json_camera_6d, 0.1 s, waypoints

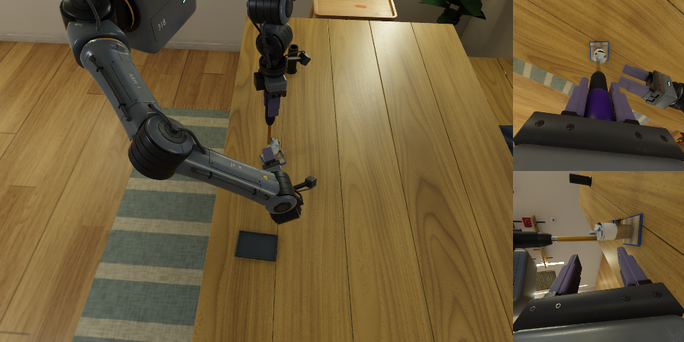R 43 -32 1014, -13 -59 80, 31 74 60, 60. L 41 -179 953, 0 58 81, 24 79 -56, 35. Base. Camera 918, 0 -58 -81
{"right": {"position": [0.043, -0.032, 1.014], "rotation": [0.943, -0.322, -0.085, 0.306, 0.741, 0.598], "gripper": 0.060}, "left": {"position": [0.041, -0.179, 0.953], "rotation": [0.972, -0.191, 0.139, 0.236, 0.791, -0.565], "gripper": 0.035}, "base": [0.000, 0.000, 0.000]}

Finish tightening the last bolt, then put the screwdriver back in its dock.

{"right": {"position": [0.042, -0.032, 1.014], "rotation": [0.943, -0.321, -0.085, 0.306, 0.740, 0.599], "gripper": 0.060}, "left": {"position": [0.041, -0.179, 0.951], "rotation": [0.972, -0.193, 0.136, 0.236, 0.791, -0.565], "gripper": 0.025}, "base": [0.000, 0.000, 0.000]}
